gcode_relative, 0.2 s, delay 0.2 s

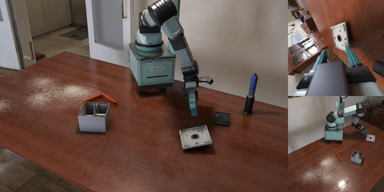R -76 479 115, 19 82 -54, -36 -45 -81, 63. Camera 419 1519 820, -21 -85 -49, -97 24 1

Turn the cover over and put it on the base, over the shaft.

G91 G1 X2.2 Y5.3 Z-23.4 A7.7 B-1.6 C-0.2 S63.3
